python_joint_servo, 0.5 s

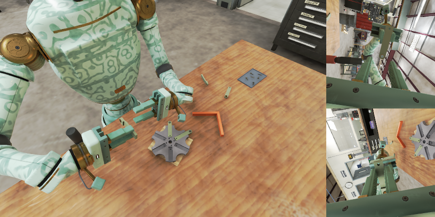R joints 56 49 -43 100 148 -71 46, 494 -118 283, 0 97 -26, 0 -26 -97, 17. L joints 26 4 -21 100 125 -77 -138, 442 -58 263, -3 -97 23, -1 23 97, 38. Torso joints 294. Base. Camera 772 -174 712, -51 34 -79, 63 77 -7
right.servo_j([0.970, 0.858, -0.756, 1.746, 2.576, -1.244, 0.800])
right.gripper.move(0.017)
left.servo_j([0.460, 0.062, -0.368, 1.740, 2.190, -1.339, -2.414])
left.gripper.move(0.038)
torso.move(0.294)
base.move(0.000, 0.000, 0.000)

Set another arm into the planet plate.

right.servo_j([0.969, 0.857, -0.755, 1.743, 2.577, -1.246, 0.797])
right.gripper.move(0.000)
left.servo_j([0.467, 0.003, -0.388, 1.717, 2.157, -1.307, -2.428])
